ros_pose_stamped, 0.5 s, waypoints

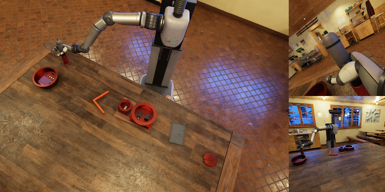R 274 -800 144, 76 -64 -15, -64 -77 0, 45, tips 12 11 104, 17 68 105, 3 68 105, -10 69 102. Base. Camera 1139 -134 1168, -52 1 -85, -14 98 10
pose: {position: {x: 0.2744, y: -0.8001, z: 0.1442}, orientation: {x: 0.713, y: -0.258, z: 0.612, w: 0.225}}
gripper: {position: 0.0447}
thumb: {thumb_x: 0.0123, thumb_y: 0.0106, thumb_z: 0.1044}
index: {index_x: 0.0174, index_y: 0.0678, index_z: 0.1053}
middle: {middle_x: 0.0035, middle_y: 0.0682, middle_z: 0.1052}
ring: {ring_x: -0.0101, ring_y: 0.0686, ring_z: 0.1017}
base: {forward: 0.0000, left: 0.0000, turn_left: 0.000}

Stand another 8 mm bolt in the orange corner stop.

pose: {position: {x: 0.2745, y: -0.8000, z: 0.1443}, orientation: {x: 0.712, y: -0.258, z: 0.612, w: 0.225}}
gripper: {position: 0.0701}
thumb: {thumb_x: 0.0123, thumb_y: -0.0024, thumb_z: 0.1044}
index: {index_x: 0.0174, index_y: 0.0808, index_z: 0.1053}
middle: {middle_x: 0.0035, middle_y: 0.0802, middle_z: 0.1052}
ring: {ring_x: -0.0101, ring_y: 0.0806, ring_z: 0.1017}
base: {forward: -0.0001, left: 0.0000, turn_left: 0.000}
